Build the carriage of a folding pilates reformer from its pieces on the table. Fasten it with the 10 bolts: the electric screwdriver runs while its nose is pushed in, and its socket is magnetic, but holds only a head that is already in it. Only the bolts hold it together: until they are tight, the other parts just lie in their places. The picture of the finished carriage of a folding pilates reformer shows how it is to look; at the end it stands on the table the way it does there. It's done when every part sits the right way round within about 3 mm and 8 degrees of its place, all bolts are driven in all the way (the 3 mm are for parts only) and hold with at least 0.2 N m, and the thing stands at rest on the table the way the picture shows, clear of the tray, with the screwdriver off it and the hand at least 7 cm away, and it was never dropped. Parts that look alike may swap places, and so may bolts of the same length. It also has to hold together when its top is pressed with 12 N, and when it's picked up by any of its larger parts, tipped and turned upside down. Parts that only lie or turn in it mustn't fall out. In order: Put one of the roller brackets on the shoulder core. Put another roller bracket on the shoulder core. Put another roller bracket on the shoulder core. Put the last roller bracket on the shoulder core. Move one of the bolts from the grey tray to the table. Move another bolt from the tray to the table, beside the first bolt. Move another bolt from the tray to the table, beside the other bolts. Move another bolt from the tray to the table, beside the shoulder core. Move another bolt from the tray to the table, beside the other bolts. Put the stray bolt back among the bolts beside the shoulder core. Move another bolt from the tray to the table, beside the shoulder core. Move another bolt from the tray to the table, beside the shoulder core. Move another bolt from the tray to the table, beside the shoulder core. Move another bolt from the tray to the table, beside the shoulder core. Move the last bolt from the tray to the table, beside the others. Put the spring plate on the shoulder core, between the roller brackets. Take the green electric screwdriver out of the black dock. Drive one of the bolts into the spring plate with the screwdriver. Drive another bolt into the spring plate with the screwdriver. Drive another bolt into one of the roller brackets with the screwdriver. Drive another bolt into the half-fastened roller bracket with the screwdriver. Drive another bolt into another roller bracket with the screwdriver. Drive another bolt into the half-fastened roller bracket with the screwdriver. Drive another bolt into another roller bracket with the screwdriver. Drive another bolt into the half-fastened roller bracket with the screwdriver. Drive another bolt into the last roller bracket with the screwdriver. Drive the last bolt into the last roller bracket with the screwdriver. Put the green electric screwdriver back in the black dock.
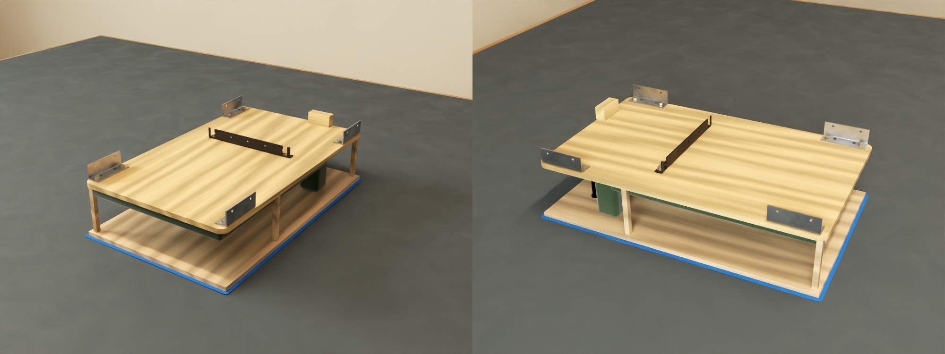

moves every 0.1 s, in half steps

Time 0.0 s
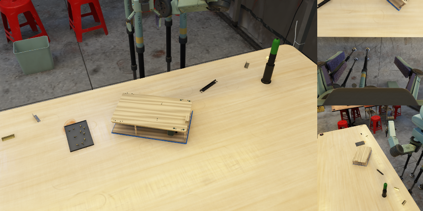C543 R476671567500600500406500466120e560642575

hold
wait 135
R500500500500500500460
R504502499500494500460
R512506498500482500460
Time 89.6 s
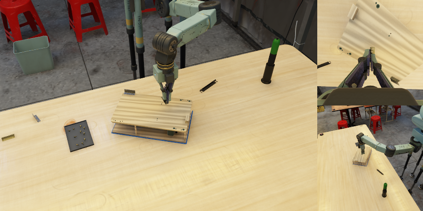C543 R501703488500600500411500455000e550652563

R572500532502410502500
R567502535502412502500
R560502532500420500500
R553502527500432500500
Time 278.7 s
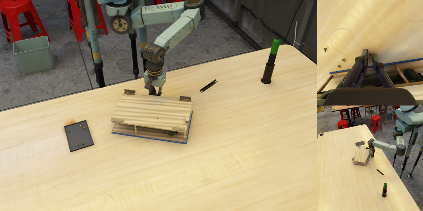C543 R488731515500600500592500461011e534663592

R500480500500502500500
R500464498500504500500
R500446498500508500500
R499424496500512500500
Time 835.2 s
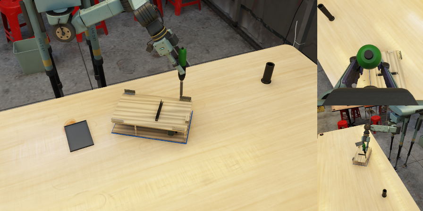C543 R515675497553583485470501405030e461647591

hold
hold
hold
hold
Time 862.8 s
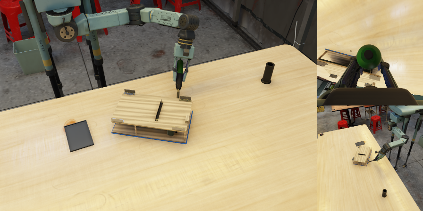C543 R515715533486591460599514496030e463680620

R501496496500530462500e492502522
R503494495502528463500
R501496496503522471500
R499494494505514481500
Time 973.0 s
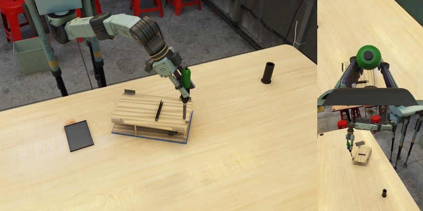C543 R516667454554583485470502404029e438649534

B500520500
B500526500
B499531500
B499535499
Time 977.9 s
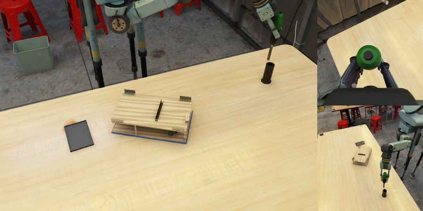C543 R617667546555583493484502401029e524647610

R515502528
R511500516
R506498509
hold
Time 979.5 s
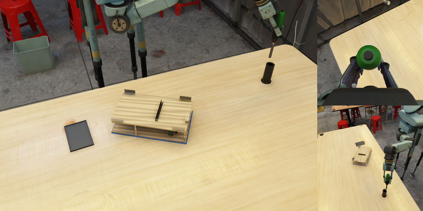C543 R620667550555583493484502401029e524648612

R503506495
R505508491
R504512487
R504518487
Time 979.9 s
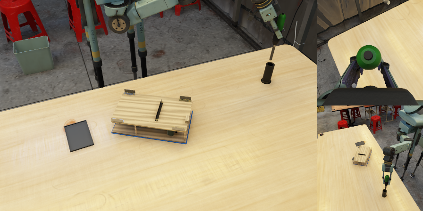C543 R621670548555583493484502401029e524649610

R504520489
R503520493
R502522498
R500526500
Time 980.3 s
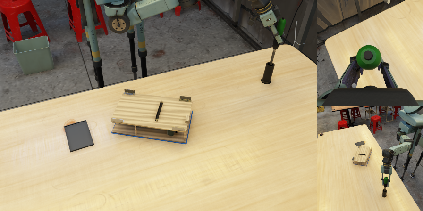C543 R622675547555583493484503401029e525651610

R500534502498500500500
R500540500
R501544504
R500546500
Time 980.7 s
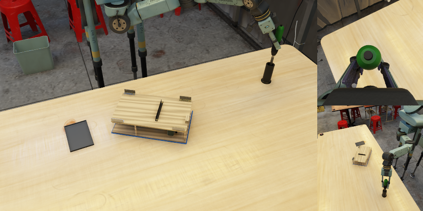C543 R622684548555583493484502401029e527654614

R498550500
R498550500
R498544502
R500536500
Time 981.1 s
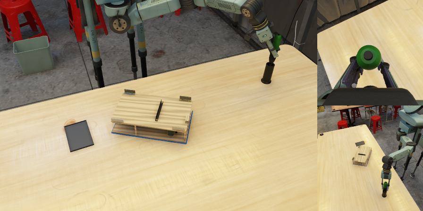C543 R622694548555583493484502401029e528659617

R500528500
R500520498
R500512498
R498508500
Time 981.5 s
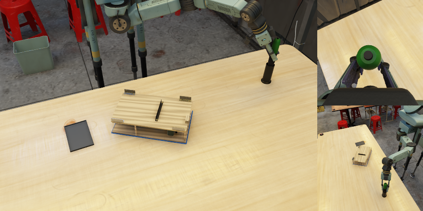C543 R622698547555583493484502401029e529661618

hold
R500502500
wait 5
R500504500500500500532
hold
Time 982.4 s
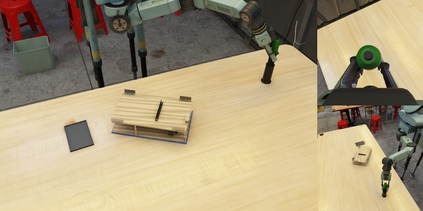C543 R622698547555583493484502401029e529661619

hold
hold
hold
hold
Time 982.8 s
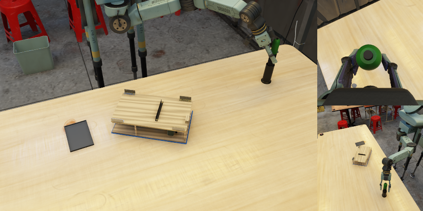C543 R622699548555583493484502401062e529661619

hold
R496498501
R488498502
R476496504e500500522
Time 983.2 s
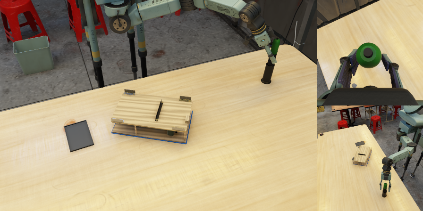C543 R621698548555583493484502401062e529661620

R466494506
R453488508
R445480509
R432474507
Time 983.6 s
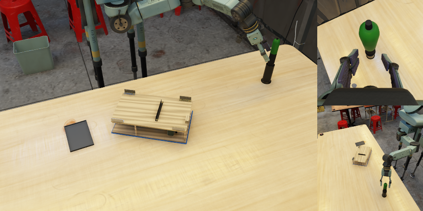C543 R612696549555583493484502401062e527658628

R424472509
R427470510
R437472511
R455480510e490492522
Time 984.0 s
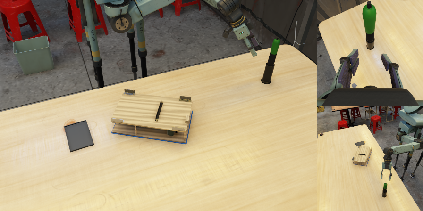C543 R597690551556583493484502401062e524653636

R471490507
Re501508506
R496498501
hold
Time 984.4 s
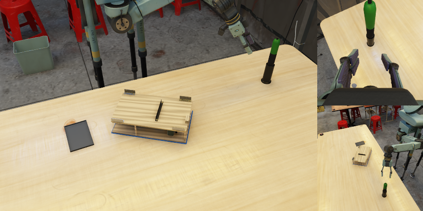C543 R593688552555583493484502401062e523653638

hold
hold
hold
hold
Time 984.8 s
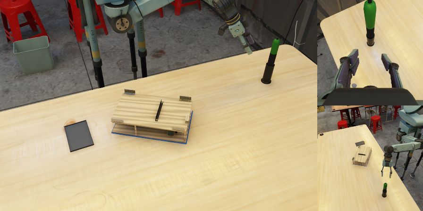C543 R593689552555583493484502401062e523653638

hold
hold
hold
hold
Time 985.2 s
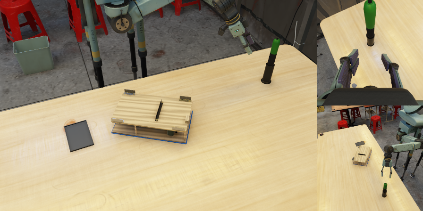C543 R593689552555583493484502401062e523653638

done
